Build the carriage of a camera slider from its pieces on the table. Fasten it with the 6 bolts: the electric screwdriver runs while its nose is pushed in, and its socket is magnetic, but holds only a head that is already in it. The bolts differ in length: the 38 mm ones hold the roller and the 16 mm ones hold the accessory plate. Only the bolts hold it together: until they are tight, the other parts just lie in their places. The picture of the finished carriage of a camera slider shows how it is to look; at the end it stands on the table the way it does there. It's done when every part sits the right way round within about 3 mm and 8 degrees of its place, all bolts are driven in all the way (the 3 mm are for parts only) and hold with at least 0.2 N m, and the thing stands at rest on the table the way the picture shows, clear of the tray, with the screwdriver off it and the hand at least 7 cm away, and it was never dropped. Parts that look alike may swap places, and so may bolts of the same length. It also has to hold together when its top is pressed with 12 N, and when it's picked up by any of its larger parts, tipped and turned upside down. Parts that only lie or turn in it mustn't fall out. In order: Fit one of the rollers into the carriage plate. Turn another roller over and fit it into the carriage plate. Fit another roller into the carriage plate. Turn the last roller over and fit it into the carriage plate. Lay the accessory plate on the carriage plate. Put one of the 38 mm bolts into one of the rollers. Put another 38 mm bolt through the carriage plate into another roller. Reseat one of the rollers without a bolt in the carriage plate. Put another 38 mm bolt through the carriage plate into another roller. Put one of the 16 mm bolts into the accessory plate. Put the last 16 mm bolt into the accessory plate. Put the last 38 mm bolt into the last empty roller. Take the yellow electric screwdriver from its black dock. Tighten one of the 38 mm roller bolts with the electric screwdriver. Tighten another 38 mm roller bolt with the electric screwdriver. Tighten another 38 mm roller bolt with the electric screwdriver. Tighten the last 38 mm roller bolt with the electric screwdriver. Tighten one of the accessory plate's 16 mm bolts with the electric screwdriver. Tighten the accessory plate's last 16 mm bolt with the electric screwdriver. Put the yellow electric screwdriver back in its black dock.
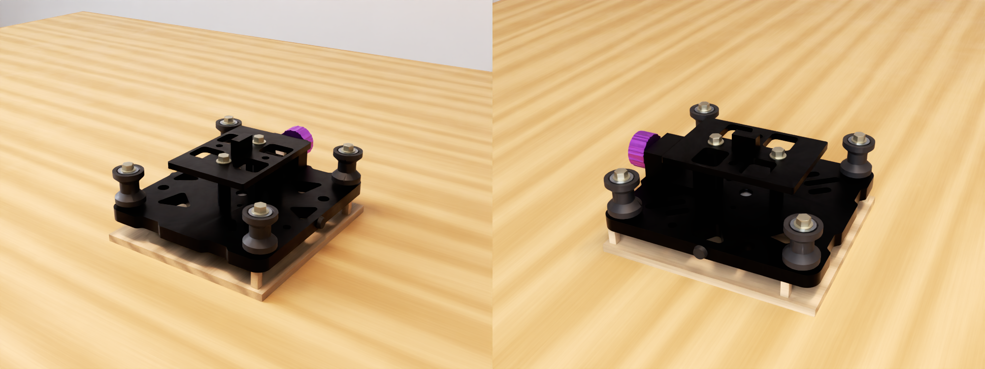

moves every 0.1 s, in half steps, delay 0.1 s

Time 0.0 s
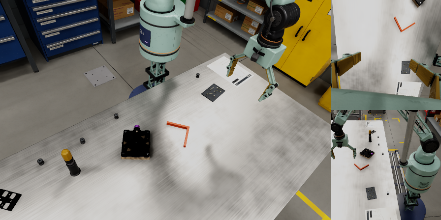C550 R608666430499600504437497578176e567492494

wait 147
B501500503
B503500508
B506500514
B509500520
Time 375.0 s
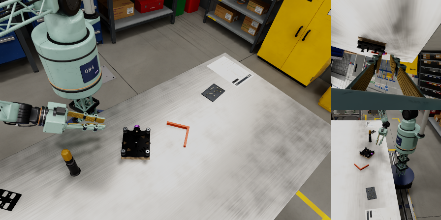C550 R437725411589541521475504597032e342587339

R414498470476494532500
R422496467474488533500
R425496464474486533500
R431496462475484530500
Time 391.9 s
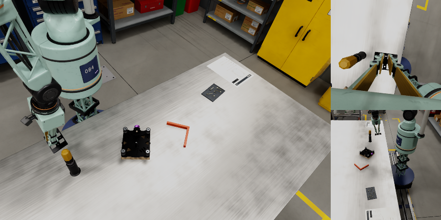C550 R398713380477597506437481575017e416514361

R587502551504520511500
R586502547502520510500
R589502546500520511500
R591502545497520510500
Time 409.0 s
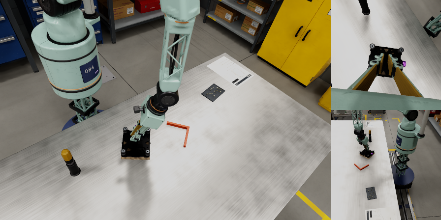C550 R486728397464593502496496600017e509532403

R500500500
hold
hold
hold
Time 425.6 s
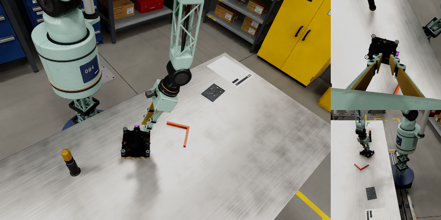C550 R501717408468594492481502598030e515520424

R582510572499476481500
R586510571502478478500
R585510569507482478500
R576508568511484479500
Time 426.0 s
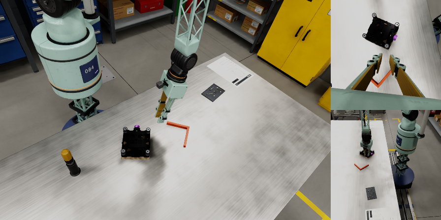C550 R518719423481597484464508593030e523520442

R562506558512488481500
R542504540512492485500
R525502521509496490500
R511500507
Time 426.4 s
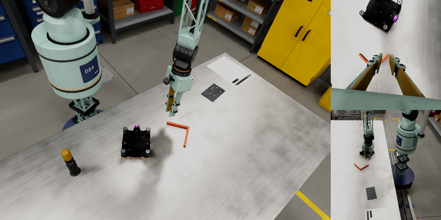C550 R530720436493599489457507590030e525519450

hold
hold
hold
hold
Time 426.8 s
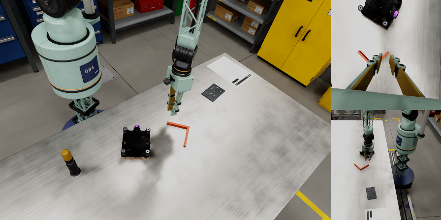C550 R532720437495599491456506590030e525519449

hold
hold
R505500502
R513502506501500497500
R522504509502498495500
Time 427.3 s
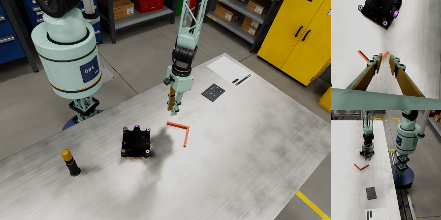C550 R532720437496600491456506590030e525519449

R531504514504496494500
R539504520504496494500
R548504525505496492500
R553506528507496491500
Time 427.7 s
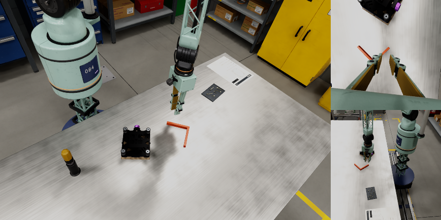C550 R538721440499600493455506589030e526520451

R553506534509494490500
R556504537509494490500
R556502541510492492500
R552502543511492494500
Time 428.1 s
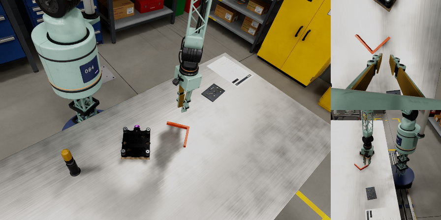C550 R548723447504600498452504588030e528521454

R550500543513494495500
R545500541511494496500
R538500539510492498500
R533498537509492501500
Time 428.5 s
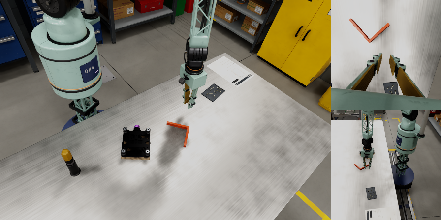C550 R556724456507600505448500585030e530523458

R528498530510494503500
R520498525508496504500
R516500522506496504500
R513500519503496503500
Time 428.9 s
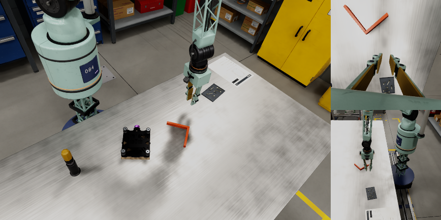C550 R561724462506599510444495583030e532524460

R509500514503496501500
hold
R503500503
hold
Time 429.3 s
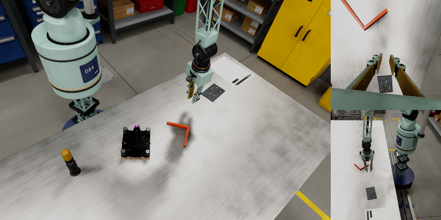C550 R562724465504599512442493581030e533525462

hold
hold
hold
hold
hold
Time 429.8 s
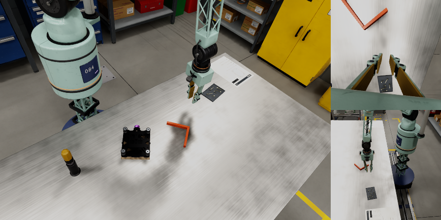C550 R563724465504599512442493581030e533525462

hold
R506500504500498500540
R516502513501496502540
R532506529501494502540
R550510548501488502540
R566510563499484503540
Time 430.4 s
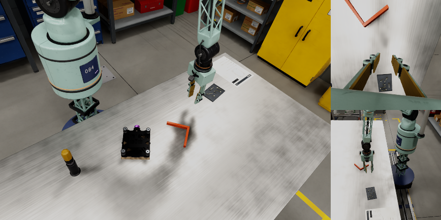C550 R566725468503599512440492580056e534526464

R575508566497482503540
R582508566494482502500
R581512570493482498500
R580518573490484497500
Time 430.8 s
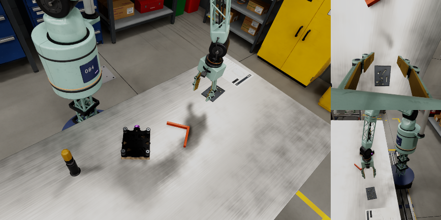C550 R580727480498599510431492572100e539532477

R572526567492486495500
R555532550494490496500
R527534526
R506526511
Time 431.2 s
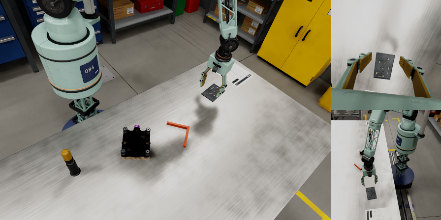C550 R595732493497600504424496565110e544541491

R499514503
hold
hold
R499500498
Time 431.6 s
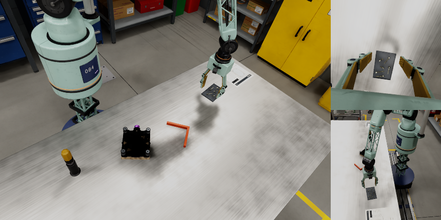C550 R596735495499600504424497565110e545544492

hold
hold
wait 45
R500498500
R501486502
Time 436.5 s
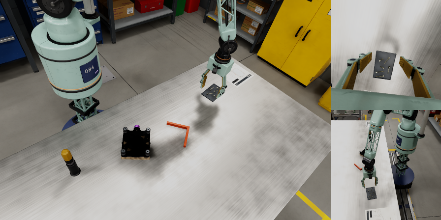C550 R596735495499600504424497565110e545544492

R499478503500496500500
R498478501499482498500
R498488501500470500500
R498494501498464501500
